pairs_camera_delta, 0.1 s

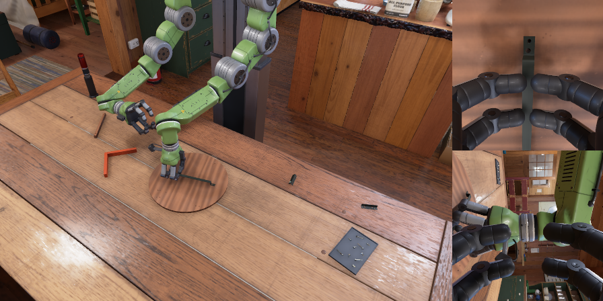R -292 -109 1250, 82 37 -43, -2 -74 -67, 26, tips 18 -21 131, 18 21 131, -18 21 131, -18 -20 131. L -202 94 1271, -2 73 68, 29 -65 71, 3, tips 18 10 129, 18 -9 128, -18 -10 130, -18 10 129. Base. Camera 1710, 0 -74 -68

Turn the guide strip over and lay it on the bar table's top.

R: position x=+0 y=+0 z=+0 rotation rx=+0.1 ry=-0.1 rz=+0.0 thumb thumb_x=+0 thumb_y=+0 thumb_z=+0 index index_x=+0 index_y=-1 index_z=+0 middle middle_x=+0 middle_y=+0 middle_z=+0 ring ring_x=+0 ring_y=+0 ring_z=+0 | L: position x=+0 y=+0 z=+1 rotation rx=-0.5 ry=+0.0 rz=+0.0 grip=-1 thumb thumb_x=+0 thumb_y=+0 thumb_z=+0 index index_x=+0 index_y=+0 index_z=+0 middle middle_x=+0 middle_y=+2 middle_z=-1 ring ring_x=+0 ring_y=-2 ring_z=-1 | base forward=+0 left=+0 turn_left=+0.0
